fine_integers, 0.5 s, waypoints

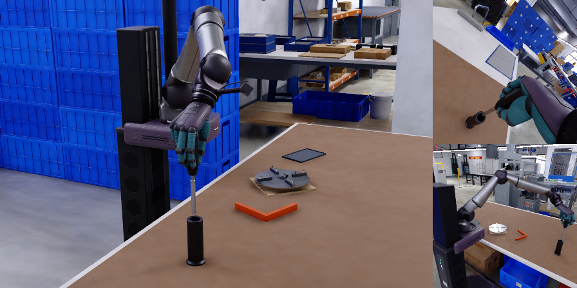R 433 -580 262, 0 -11 -99, -6 -99 11, 20, tips 16 30 124, 23 64 125, 6 67 125, -10 43 56, -22 42 50. Base. Camera 1046 -1686 682, -43 86 -29, 90 44 -1
43277,-58017,26237,30289,-836,12,2020,1604,2994,12361,2328,6368,12457,601,6660,12461,-995,4277,5557,-2175,4206,5045,0,0,0

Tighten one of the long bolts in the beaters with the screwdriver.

43272,-58004,26309,30288,-653,-97,548,1661,5793,11258,2186,5371,12125,530,5271,11935,-1019,4236,5610,-2134,4208,5034,10,39,1
